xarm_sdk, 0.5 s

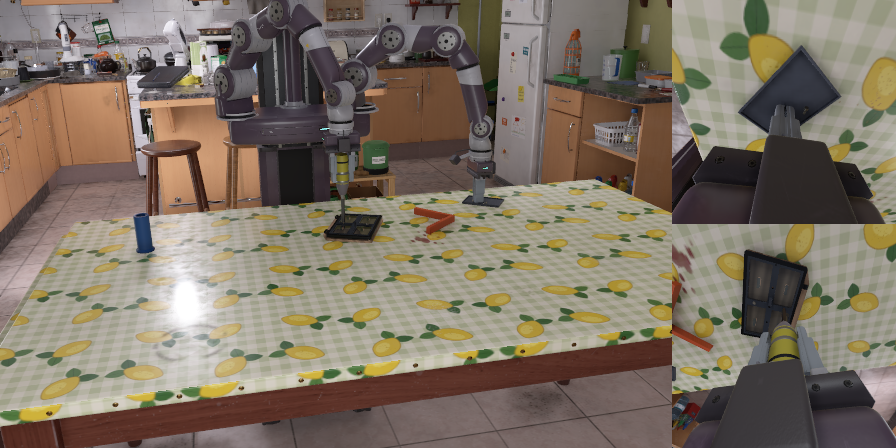R 381 71 152, 0 0 -100, 0 -100 0, 37. L 246 528 15, 0 0 -100, 100 -4 0, 2. Base. Camera 2035 -252 602, -93 17 -33, 19 98 -3
right.set_servo_cartesian([381.0, 71.1, 152.4, -179.9, -0.1, -0.2])
right.set_gripper_position(331)
left.set_servo_cartesian([246.3, 527.7, 15.0, 180.0, 0.1, 87.6])
left.set_gripper_position(15)
base.move(0.0, 0.0, 0.0)

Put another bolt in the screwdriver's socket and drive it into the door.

right.set_servo_cartesian([380.6, 70.1, 149.2, -180.0, 0.0, -0.2])
right.set_gripper_position(244)
left.set_servo_cartesian([246.5, 527.8, 14.8, 179.9, 0.0, 87.6])
left.set_gripper_position(2)
base.move(0.0, -0.2, 0.0)
